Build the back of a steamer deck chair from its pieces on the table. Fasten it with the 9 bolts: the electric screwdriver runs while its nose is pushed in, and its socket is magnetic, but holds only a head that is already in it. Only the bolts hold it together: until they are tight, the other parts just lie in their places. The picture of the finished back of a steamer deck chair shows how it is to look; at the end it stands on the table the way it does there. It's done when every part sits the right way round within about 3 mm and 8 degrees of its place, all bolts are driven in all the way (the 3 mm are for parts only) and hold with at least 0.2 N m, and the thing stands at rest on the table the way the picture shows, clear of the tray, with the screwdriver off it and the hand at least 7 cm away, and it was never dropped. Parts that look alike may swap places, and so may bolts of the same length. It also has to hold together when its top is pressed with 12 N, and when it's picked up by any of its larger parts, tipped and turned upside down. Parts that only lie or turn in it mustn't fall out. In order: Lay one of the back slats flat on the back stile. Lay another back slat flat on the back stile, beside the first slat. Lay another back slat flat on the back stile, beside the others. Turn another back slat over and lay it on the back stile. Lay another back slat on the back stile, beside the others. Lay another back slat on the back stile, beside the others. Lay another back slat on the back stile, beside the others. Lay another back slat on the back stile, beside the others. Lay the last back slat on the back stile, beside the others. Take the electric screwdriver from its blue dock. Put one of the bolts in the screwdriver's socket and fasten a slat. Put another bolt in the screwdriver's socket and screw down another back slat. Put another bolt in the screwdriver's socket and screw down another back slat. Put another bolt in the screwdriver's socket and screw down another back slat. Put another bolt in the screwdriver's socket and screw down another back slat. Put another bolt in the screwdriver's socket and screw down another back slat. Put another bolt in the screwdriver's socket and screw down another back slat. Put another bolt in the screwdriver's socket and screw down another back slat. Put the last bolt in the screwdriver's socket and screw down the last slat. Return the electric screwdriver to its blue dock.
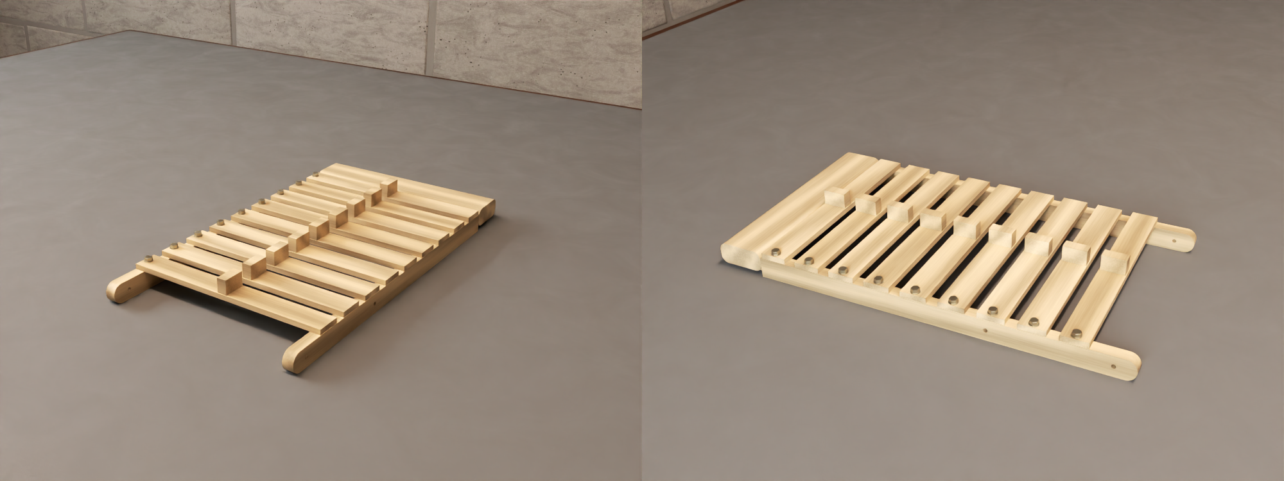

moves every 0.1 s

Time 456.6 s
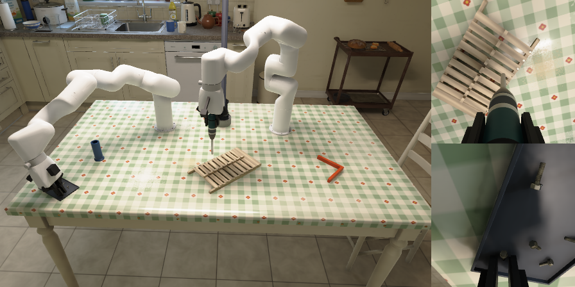C534 R337713482531595493521500598010e381626567 L495655525501600500405501532034e576580594

R500500500500500500495
R500500500500500500495
R500500500500500500495
hold
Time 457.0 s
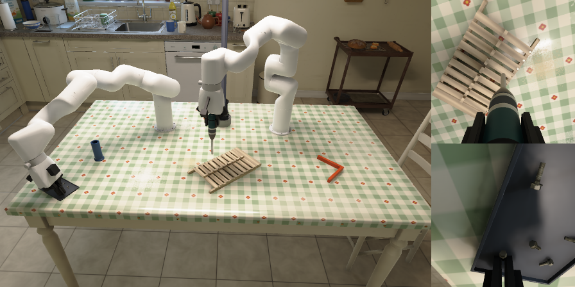C534 R337713482531595493521500598002e381626567 L495655525501600500405501532034e576580594

hold
hold
hold
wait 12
R500498500500500501500
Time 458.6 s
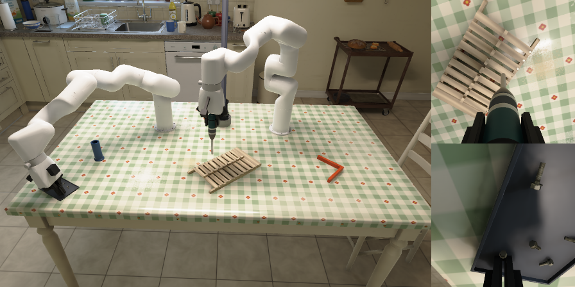C534 R337713482531595493521500598002e381626567 L495655525501600500405501532034e576580594

R500494500500500503500
R501487500501499505500
R502481501501496507500
R509480503501491508500
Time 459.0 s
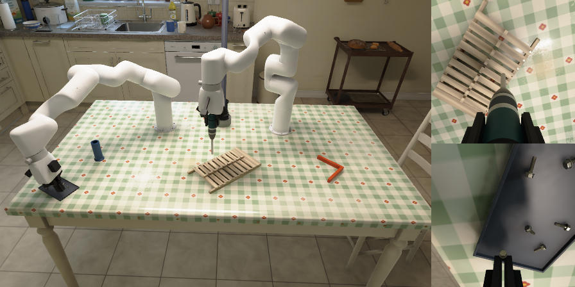C534 R337707483524597495517501599002e384621568 L495655525501600500405501532034e576581593

R517483506501483508500
R526487508501475507500
R532491510500469506500
R536494510500467504500
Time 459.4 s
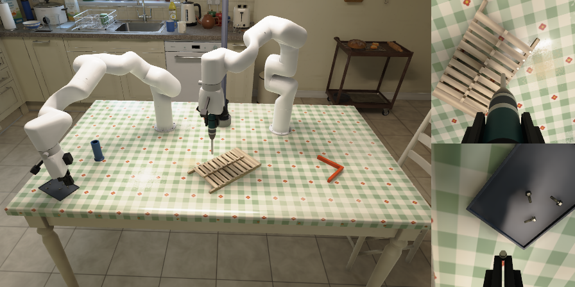C534 R349702486515599503479501598002e392608571 L495655525501600500405501532034e576581593

R537497510500466503500
R537496509499465503500
R536496510498465503500
R537496510498465502500
